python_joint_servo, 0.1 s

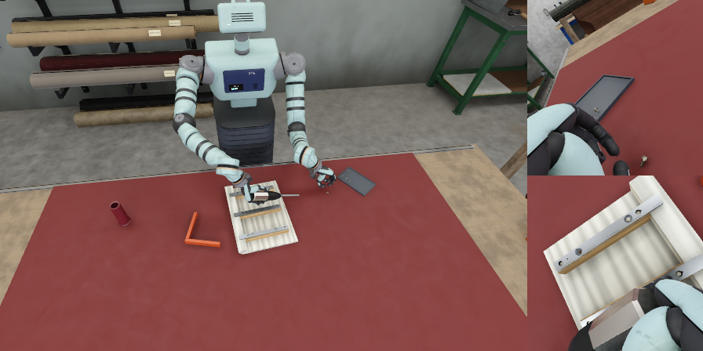R joints 84 27 -59 51 114 -75 123, 660 23 100, -13 91 -40, 39 -32 -86, 24, tips 10 20 104, 18 60 105, 3 55 104. L joints 48 5 5 82 16 -141 153, 592 301 27, 26 6 -96, 20 -98 -1, 2, tips 15 -29 90, 15 -50 92, 5 -37 62. Torso joints 178. Base. Camera 1329 -89 981, -66 10 -75, 14 99 1
right.servo_j([1.464, 0.467, -1.022, 0.893, 1.993, -1.305, 2.145])
right.gripper.move(0.024)
right.move_thumb(0.010, 0.020, 0.104)
right.move_index(0.018, 0.060, 0.105)
right.move_middle(0.003, 0.055, 0.104)
left.servo_j([0.837, 0.084, 0.088, 1.428, 0.282, -2.468, 2.666])
left.gripper.move(0.002)
left.move_thumb(0.015, -0.029, 0.090)
left.move_index(0.015, -0.050, 0.092)
left.move_middle(0.005, -0.037, 0.062)
torso.move(0.178)
base.move(0.000, 0.000, 0.000)

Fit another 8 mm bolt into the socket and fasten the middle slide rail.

right.servo_j([1.464, 0.470, -1.022, 0.898, 1.993, -1.305, 2.147])
right.gripper.move(0.010)
right.move_thumb(0.013, 0.039, 0.099)
right.move_index(0.016, 0.042, 0.099)
right.move_middle(0.003, 0.047, 0.101)
left.servo_j([0.859, 0.111, 0.074, 1.328, 0.273, -2.386, 2.688])
